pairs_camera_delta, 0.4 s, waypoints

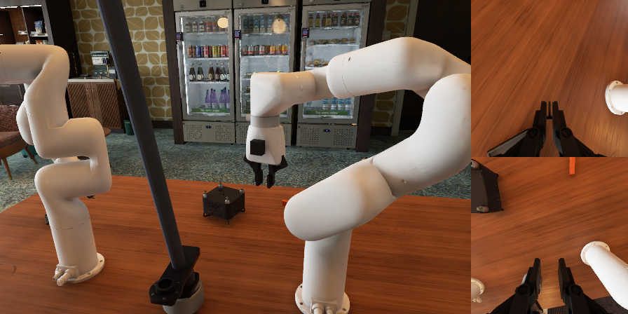R 82 56 876, 3 94 33, 86 14 -48, 26. L -532 123 1146, 56 82 9, 23 -5 -97, 8. Camera 582, -2 -94 -33

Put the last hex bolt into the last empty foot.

R: position x=+0 y=+0 z=+0 | L: position x=+134 y=-28 z=+0 rotation rx=-18.3 ry=-16.3 rz=+4.8 grip=-8
